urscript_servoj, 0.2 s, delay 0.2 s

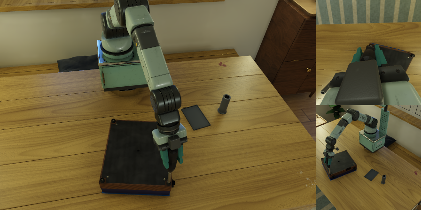R joints -8 48 2 72 0 38 -1, 668 88 261, 36 9 -93, 17 -98 -3, 38. Camera 1063 -76 973, -66 17 -73, 20 98 5
servoj([-0.1406, 0.8374, 0.0410, 1.2571, 0.0025, 0.6685, -0.0091])
rq_move(152)

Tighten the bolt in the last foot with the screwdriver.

servoj([-0.1518, 0.8630, 0.0307, 1.2022, -0.0057, 0.7365, 0.0001])
rq_move(255)
